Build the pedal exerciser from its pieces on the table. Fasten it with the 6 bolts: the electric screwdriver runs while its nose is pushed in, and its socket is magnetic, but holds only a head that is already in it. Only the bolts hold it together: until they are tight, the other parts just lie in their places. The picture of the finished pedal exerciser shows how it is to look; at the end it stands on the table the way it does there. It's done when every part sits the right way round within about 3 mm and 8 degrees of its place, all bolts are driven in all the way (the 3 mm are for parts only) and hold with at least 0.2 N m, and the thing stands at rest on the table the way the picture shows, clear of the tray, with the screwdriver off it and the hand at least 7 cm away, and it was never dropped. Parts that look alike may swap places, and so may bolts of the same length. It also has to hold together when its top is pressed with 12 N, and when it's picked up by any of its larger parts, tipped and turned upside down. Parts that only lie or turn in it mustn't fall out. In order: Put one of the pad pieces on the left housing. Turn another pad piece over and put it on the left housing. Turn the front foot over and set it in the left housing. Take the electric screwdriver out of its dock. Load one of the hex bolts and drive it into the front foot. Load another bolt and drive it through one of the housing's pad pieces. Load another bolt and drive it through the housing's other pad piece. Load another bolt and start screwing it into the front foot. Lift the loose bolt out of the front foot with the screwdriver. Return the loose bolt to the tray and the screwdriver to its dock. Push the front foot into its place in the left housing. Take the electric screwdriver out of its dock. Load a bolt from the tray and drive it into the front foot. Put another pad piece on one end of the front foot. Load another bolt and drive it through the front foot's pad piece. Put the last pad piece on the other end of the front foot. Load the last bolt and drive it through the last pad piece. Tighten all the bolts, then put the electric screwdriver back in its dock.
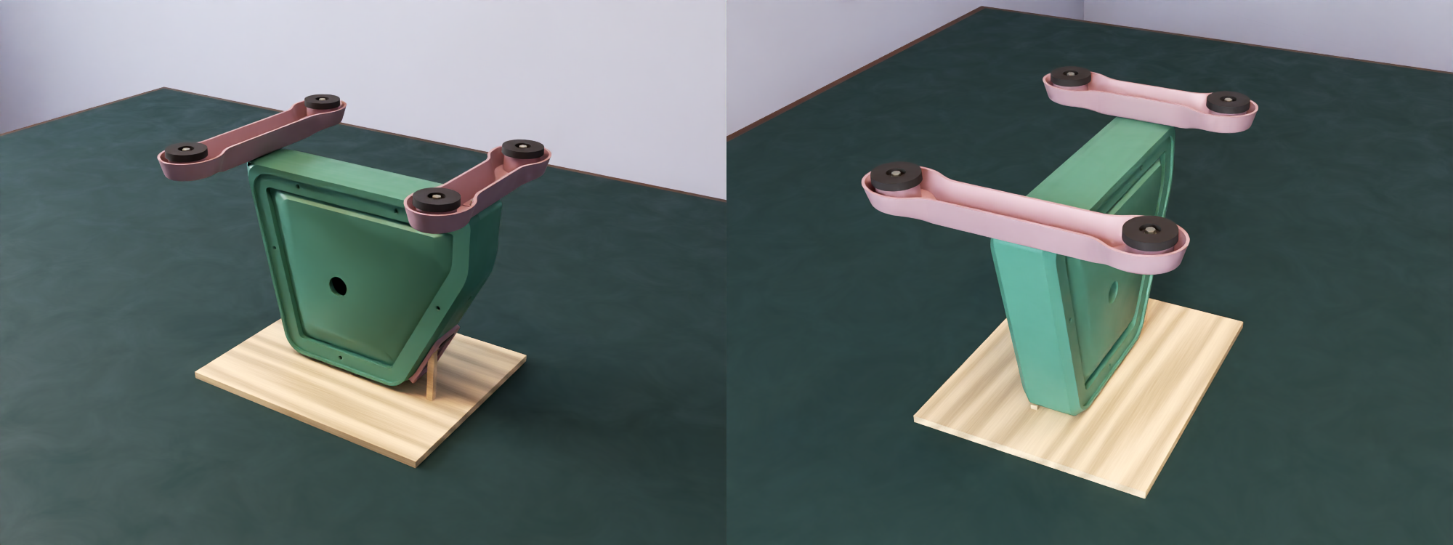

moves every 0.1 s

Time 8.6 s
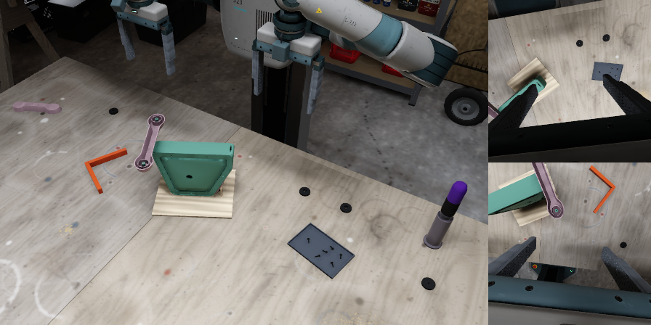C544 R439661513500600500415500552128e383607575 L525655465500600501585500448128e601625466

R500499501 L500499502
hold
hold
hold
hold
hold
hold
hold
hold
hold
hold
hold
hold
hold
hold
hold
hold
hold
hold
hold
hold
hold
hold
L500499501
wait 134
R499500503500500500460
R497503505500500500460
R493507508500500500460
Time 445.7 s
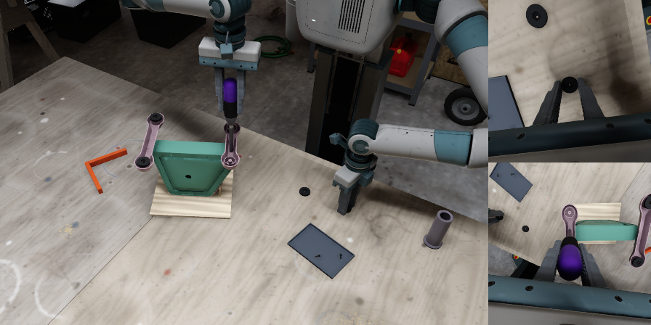C544 R494664468500600499402500519033e437613529 L574742456500600500570500571031e653655432

hold
hold
hold
hold
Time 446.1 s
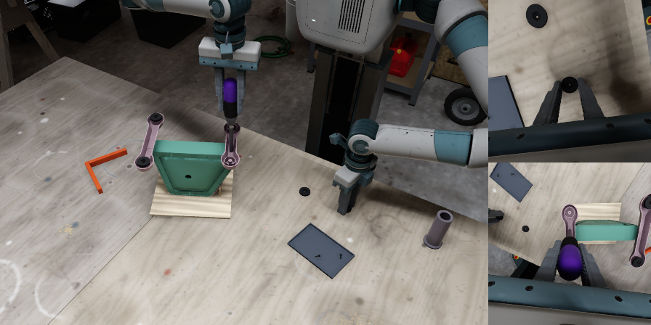C544 R494664468500600499402500519033e437613529 L574742456500600500570500571031e653655432

hold
hold
hold
hold
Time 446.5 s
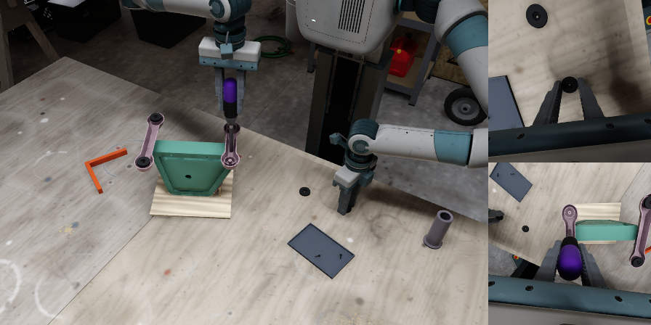C544 R494664468500600499402500519033e437613529 L574742456500600500570500571031e653655432

hold
hold
hold
hold
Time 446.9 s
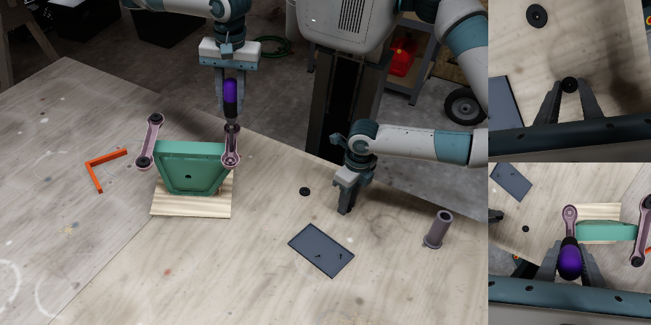C544 R494664468500600499402500519033e437613529 L574742456500600500570500571031e653655432

hold
hold
hold
hold
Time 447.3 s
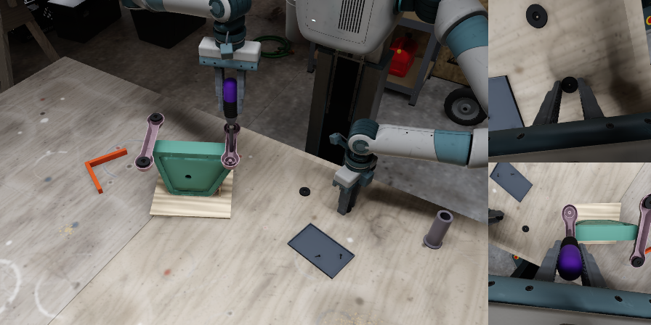C544 R494664468500600499402500519033e437613529 L574742456500600500570500571031e653655432

hold
hold
hold
hold
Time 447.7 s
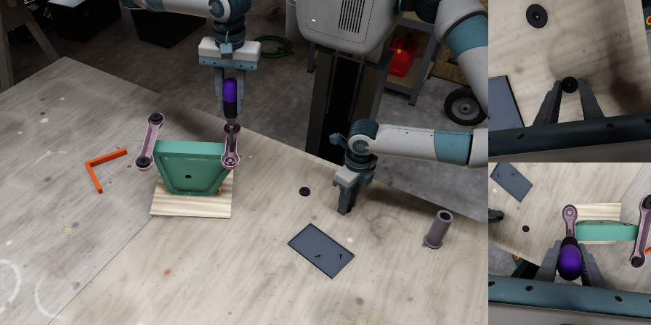C544 R494664468500600499402500519033e437613529 L574742456500600500570500571031e653655432

hold
hold
hold
hold
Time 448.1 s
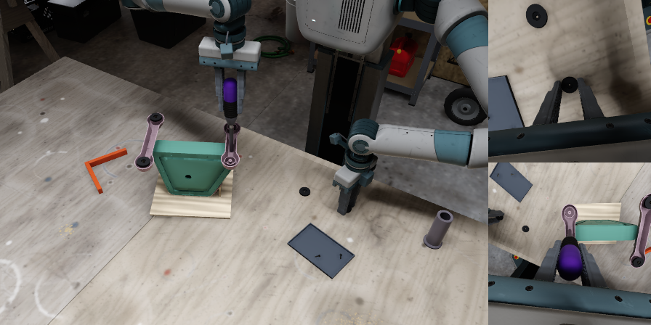C544 R494664468500600499402500519033e437613529 L574742456500600500570500571031e653655432

hold
hold
hold
hold
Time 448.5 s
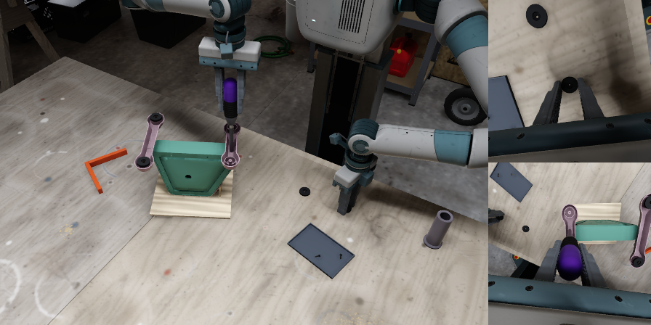C544 R494664468500600499402500519033e437613529 L574742456500600500570500571031e653655432

hold
hold
hold
hold
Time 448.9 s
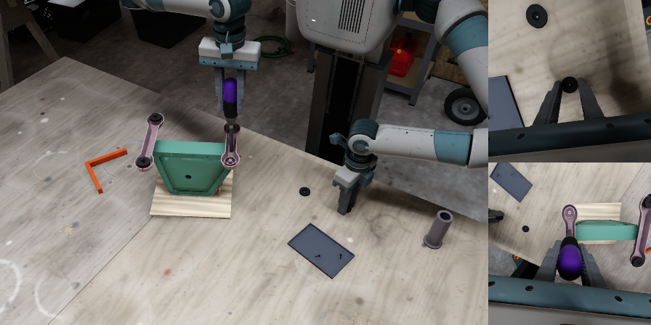C544 R494664468500600499402500519033e437613529 L574742456500600500570500571031e653655432

hold
hold
hold
hold
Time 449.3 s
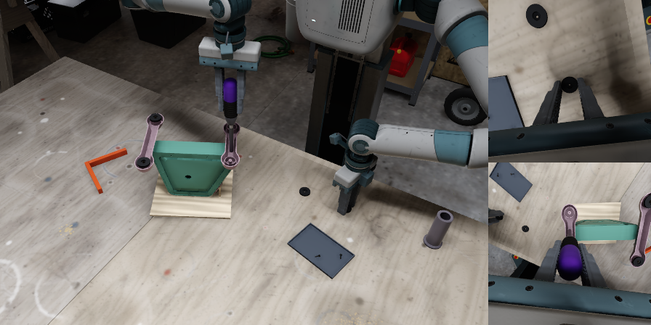C544 R494664468500600499402500519033e437613529 L574742456500600500570500571031e653655432

hold
hold
hold
hold
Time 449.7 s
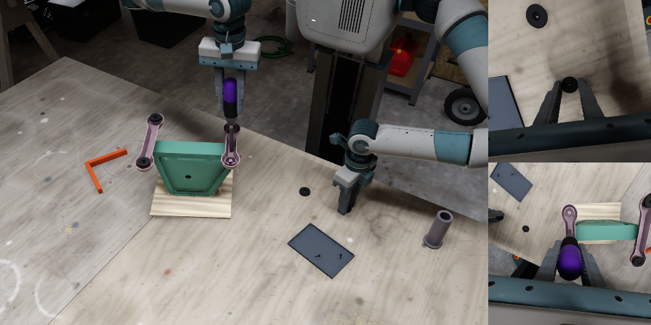C544 R494664468500600499402500519033e437613529 L574742456500600500570500571031e653655432

hold
hold
hold
hold
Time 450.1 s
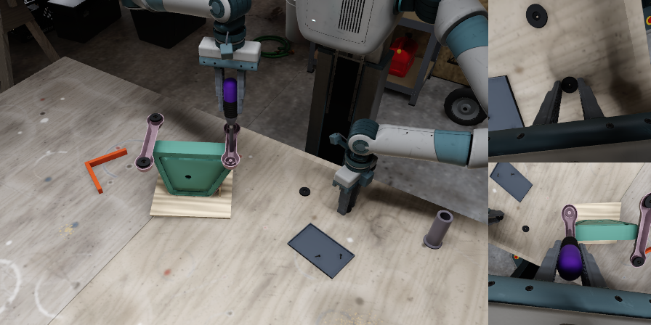C544 R494664468500600499402500519033e437613529 L574742456500600500570500571031e653655432

hold
hold
hold
hold
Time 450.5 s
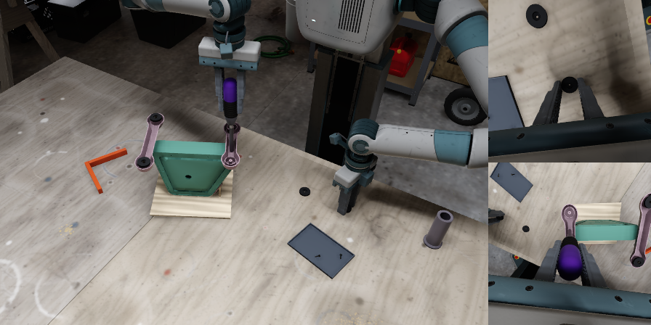C544 R494664468500600499402500519033e437613529 L574742456500600500570500571031e653655432

hold
hold
hold
R499499503
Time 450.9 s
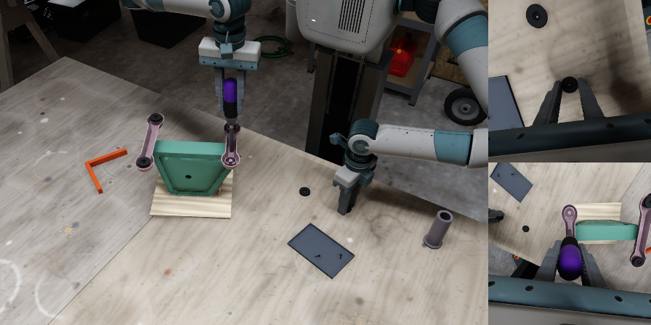C544 R494664468500600499402500519033e437613529 L574742456500600500570500571031e654655432

R498499503e500496501
R497499503e498493503 Le499500500
R496499503502500501500e498490504
R496499502502500501500e497490504
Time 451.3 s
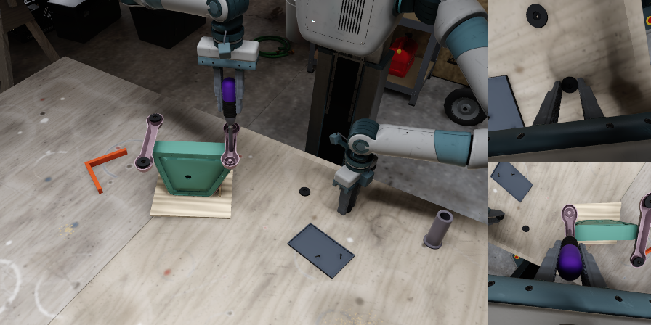C544 R494664469501600498402501519033e436612531 L574741456500600500570500571031e654655432

R496500502502500501500
R496500502501500500500
hold
R496501502501500500500
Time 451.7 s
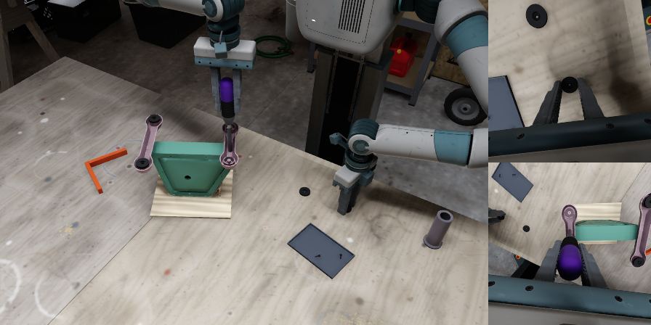C544 R492664469502600498402503519033e435610532 L574742456500600500570500571031e653655432

hold
R496501502501500500500
R497501502
R496501502501500500500
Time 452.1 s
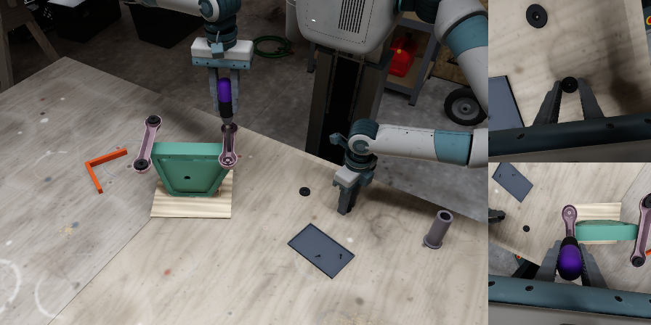C544 R491664469503600498402504519033e434611533 L574742456500600500570500571031e653655432

R497501502501500500500
hold
hold
hold
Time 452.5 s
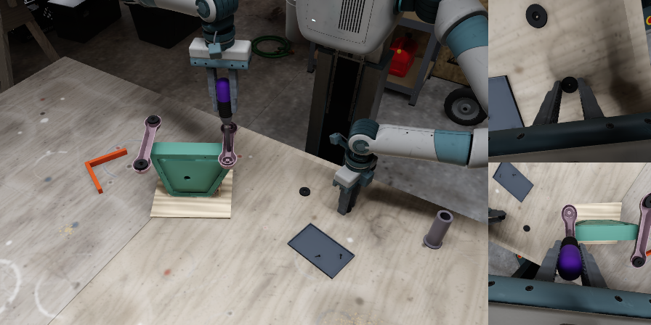C544 R491664469505600498402505519033e434611534 L574742456500600500570500571031e654655432

hold
hold
hold
hold
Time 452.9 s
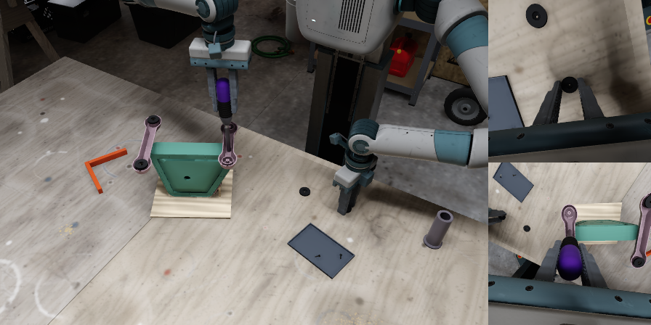C544 R491664469505600498402505519033e434611534 L574742456500600500570500571031e653655432

hold
R499502502500500499500
R499501502
hold
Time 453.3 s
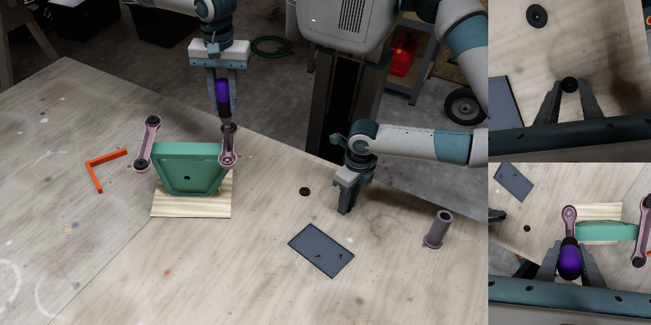C544 R490664469505600498402506519033e433612534 L574742456500600500570500571031e653655432

R501500501500500500500
hold
hold
hold
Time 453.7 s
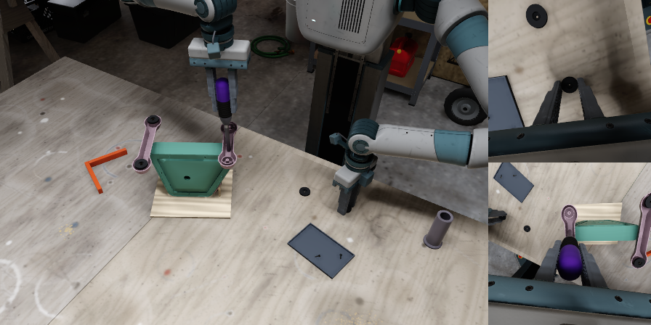C544 R491664469505600498402506519033e433612534 L574742456500600500570500571031e653655432

hold
hold
hold
hold
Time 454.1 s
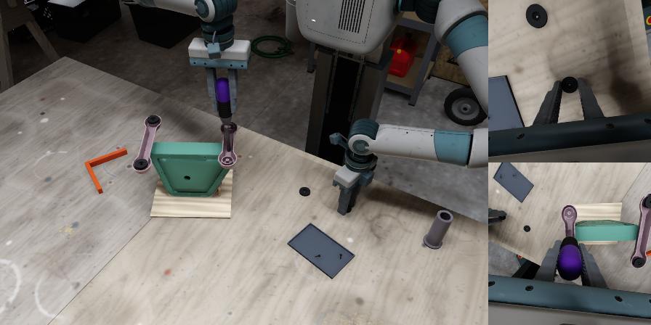C544 R491664469505600498402505519033e433612534 L574742456500600500570500571031e653655432

hold
hold
hold
hold
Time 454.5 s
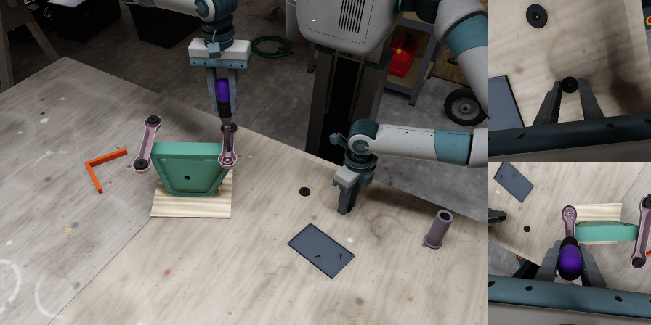C544 R491664469505600498402505519033e433612534 L574742456500600500570500571031e653655432

R500501502
hold
hold
hold
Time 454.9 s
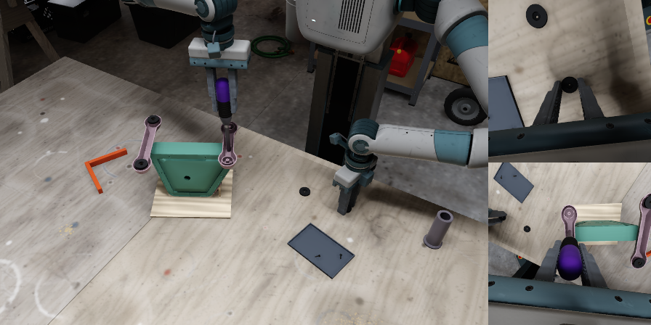C544 R491664469505600497402505519033e433612534 L574742456500600500570500571031e653655432

hold
hold
hold
hold
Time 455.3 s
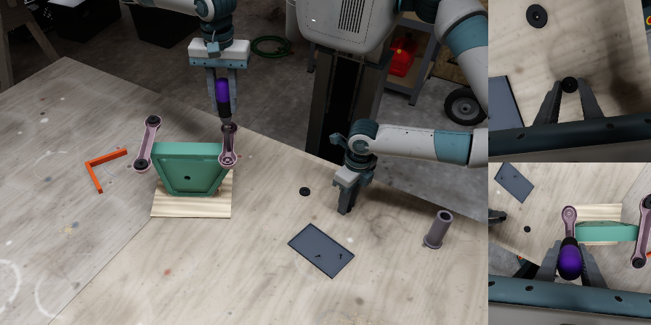C544 R491664469505600497402506519033e433612535 L574742456500600500570500571031e653655432

hold
hold
hold
hold
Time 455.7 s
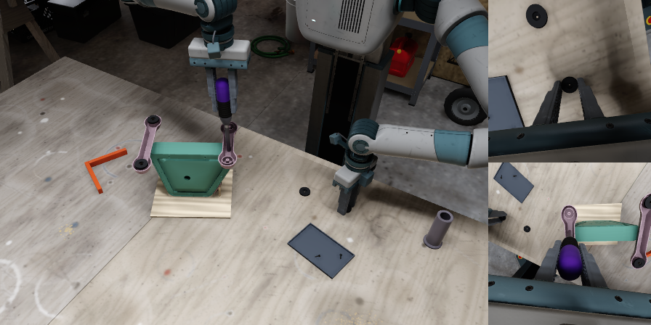C544 R491664469505600497402505519033e433612534 L574742456500600500570500571031e653655432

hold
hold
hold
hold
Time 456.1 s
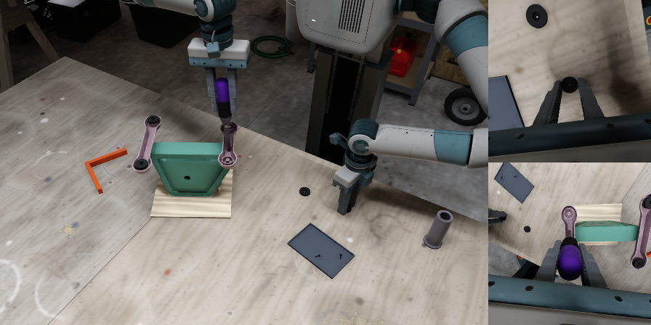C544 R490664469505600497402506519033e433612535 L574742456500600500570500571031e653655432

hold
hold
hold
hold
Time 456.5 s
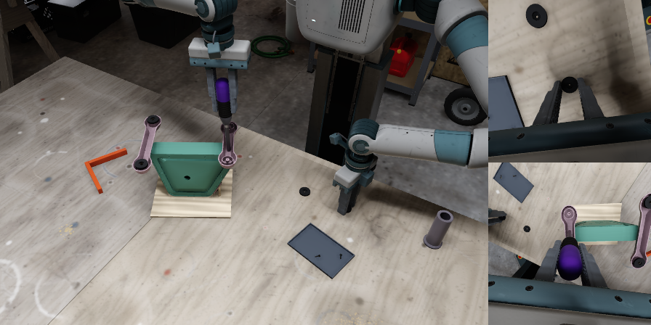C544 R491664469505600498402505519033e433612534 L574742456500600500570500571031e653655432

hold
hold
hold
hold
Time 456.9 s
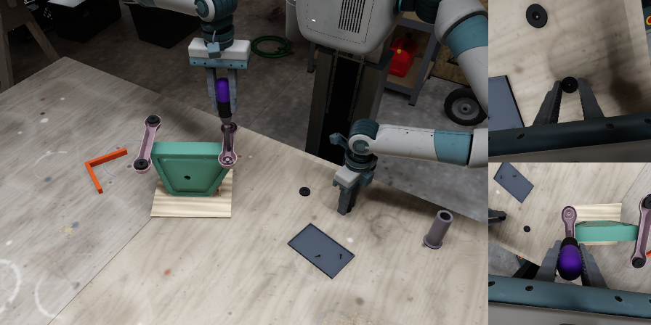C544 R491664469505600497402505519033e433612534 L574742456500600500570500571031e653655432

hold
hold
hold
hold
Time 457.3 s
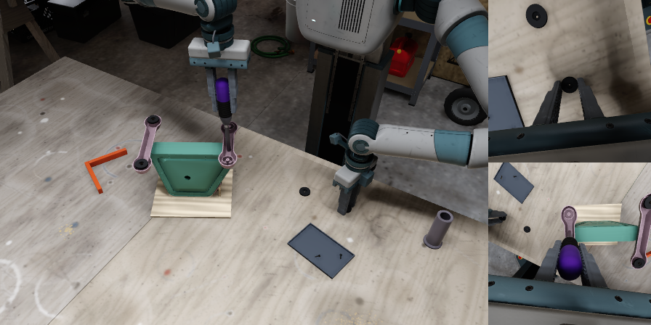C544 R491664469505600497402506519033e433612535 L574742456500600500570500571031e653655432

hold
hold
hold
hold
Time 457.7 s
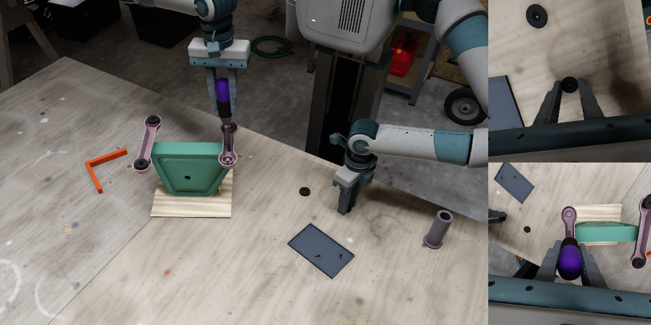C544 R490664469505600497402506519033e433612535 L574742456500600500570500571031e653655432

hold
hold
hold
hold
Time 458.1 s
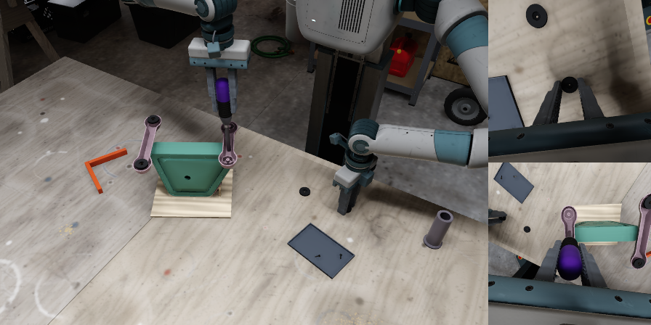C544 R491664469505600497402506519033e433612535 L574742456500600500570500571031e653655432

hold
hold
hold
hold
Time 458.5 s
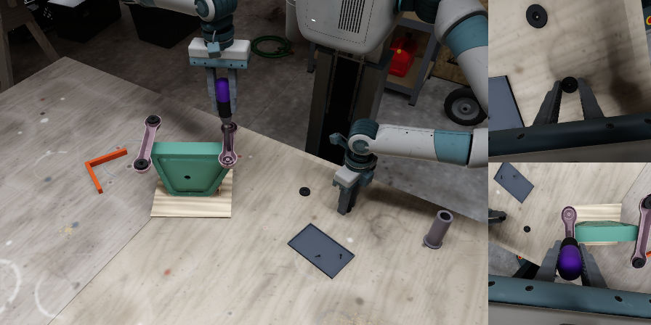C544 R491664469505600497402505519033e433612534 L574742456500600500570500571031e653655432

hold
hold
R500500502
R499500502
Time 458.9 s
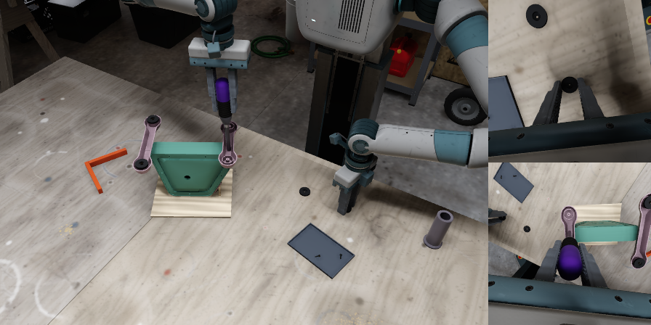C544 R490664469505600497402505519033e433612534 L574742456500600500570500571031e653655432

R498501502500500498500
R498501502
R497501502500500498500
R497500502500500498500
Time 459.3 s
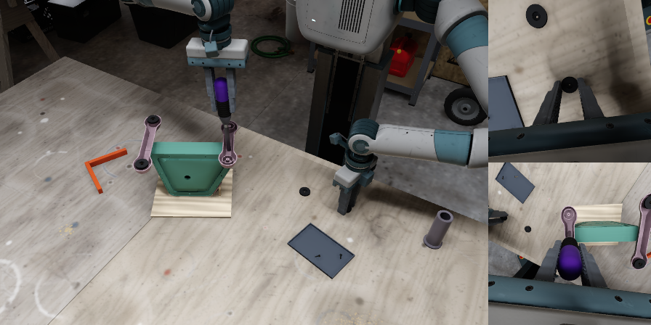C544 R490664469507600497402507519033e432612536 L574742456500600500570500571031e653655432

R497500502501500497500
R497500502500500497500
R498501502
R498500502500500497500
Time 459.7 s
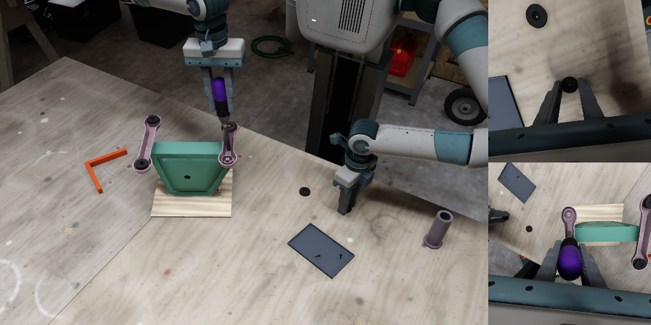C544 R489664469509600496402510519033e432613537 L574742456500600500570500571031e653655432

R498501502
R498500502
hold
R499500501
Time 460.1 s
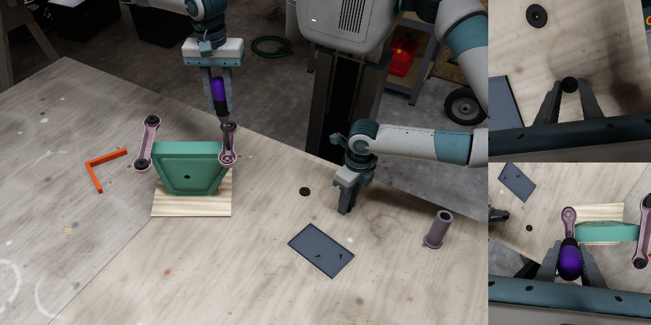C544 R489664469510599497402510519033e431613538 L574742456500600500570500571031e653655432

hold
hold
hold
hold
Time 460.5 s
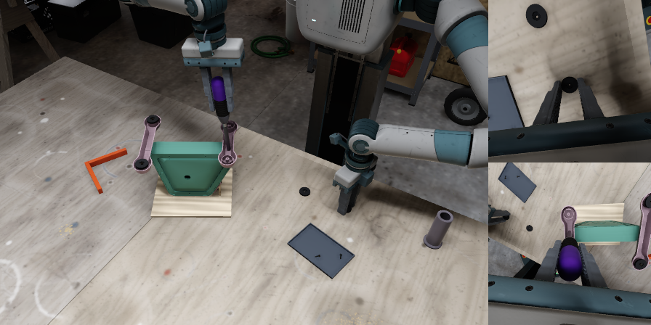C544 R489664469510599497402510519033e431613537 L574742456500600500570500571031e653655432

hold
hold
hold
hold
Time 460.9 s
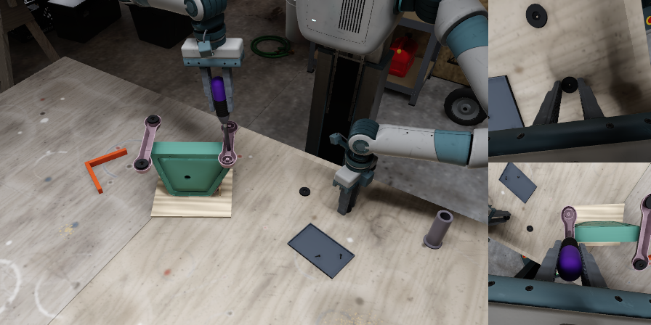C544 R489664469510599496402511519033e431613538 L574742456500600500570500571031e653655432

hold
hold
hold
hold
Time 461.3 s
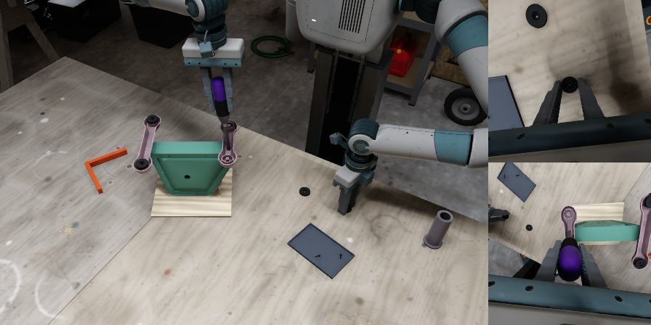C544 R489664469509600498402510519033e432613537 L574742456500600500570500571031e653655432

hold
hold
hold
hold
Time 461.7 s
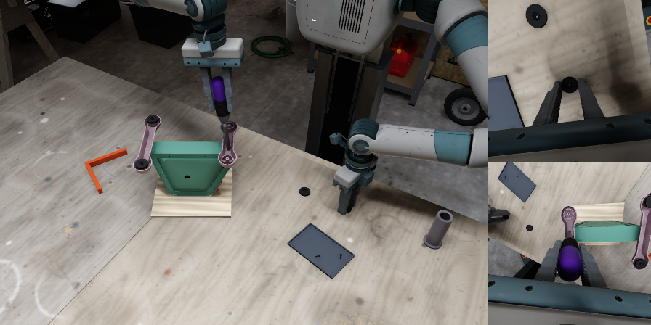C544 R489664469510600497402510519033e431613537 L574742456500600500570500571031e653655432

hold
R499501501
R500500501
hold
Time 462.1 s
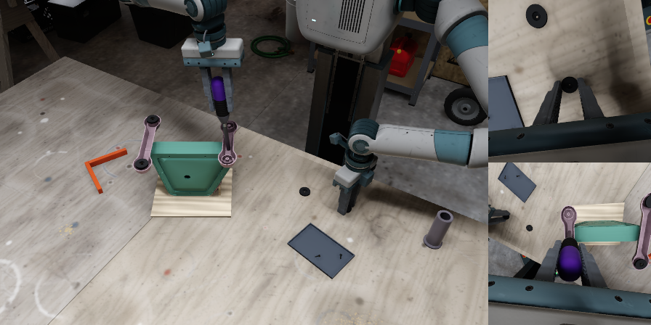C544 R489664469510599497402510519032e431613537 L574742456500600500570500571031e653655432

hold
hold
hold
hold
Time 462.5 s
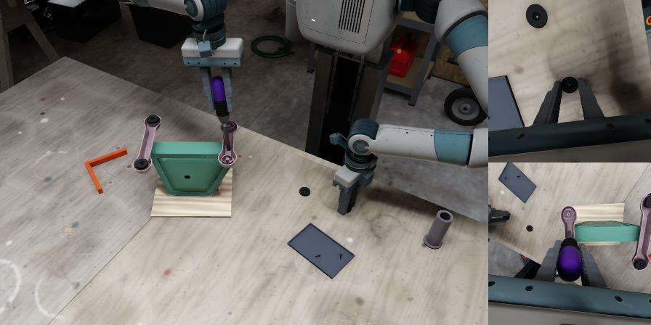C544 R489664469510599497402510519033e431613538 L574742456500600500570500571031e653655432

hold
hold
R499500501
hold
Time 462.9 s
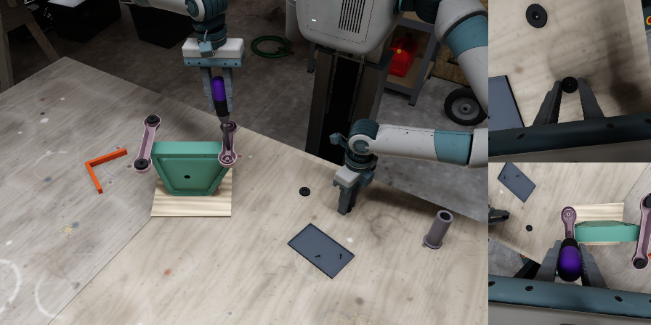C544 R489664469509600497402510519033e431613537 L574742456500600500570500571031e653655432

hold
hold
hold
hold
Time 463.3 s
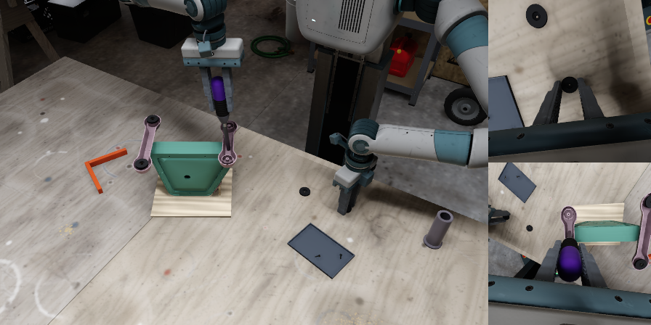C544 R489664469510599497402510519032e431613538 L574742456500600500570500571031e653655432

hold
hold
hold
hold
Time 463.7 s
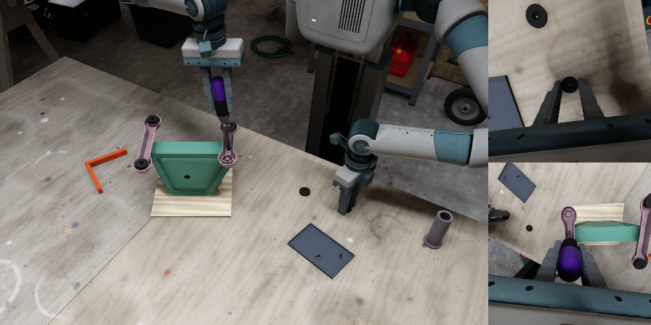C544 R489664469510600497402510519033e431613537 L574742456500600500570500571031e653655432

hold
hold
hold
hold
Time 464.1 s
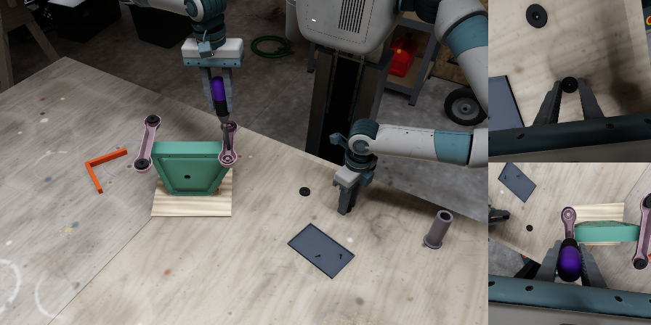C544 R489664469510599497402510519033e431613537 L574742456500600500570500571031e653655432

hold
hold
hold
hold
